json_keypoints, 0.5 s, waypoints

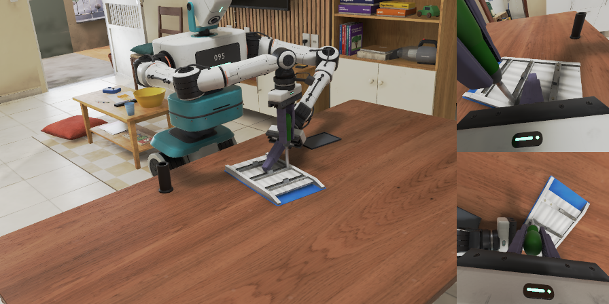R 490 -17 128, 1 0 -100, 21 -98 0, 35. L 450 -75 29, 19 -87 -46, -98 -21 -1, 0. Base. Camera 1553 -1097 722, -73 57 -39, 64 77 -7
{"right": {"points": [489.2, -17.0, 247.9, 484.5, 9.4, 127.8, 496.2, -44.0, 128.0]}, "left": {"points": [426.8, 29.1, 84.8, 440.1, -76.9, 29.3, 459.7, -72.7, 29.5]}, "base": [0.0, 0.0, 0.000]}

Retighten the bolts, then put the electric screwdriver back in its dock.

{"right": {"points": [491.3, -19.4, 244.1, 489.8, -9.6, 124.1, 494.1, -29.1, 124.1]}, "left": {"points": [426.9, 29.7, 81.1, 439.8, -75.8, 24.5, 459.3, -71.6, 24.5]}, "base": [-0.1, 0.0, 0.000]}
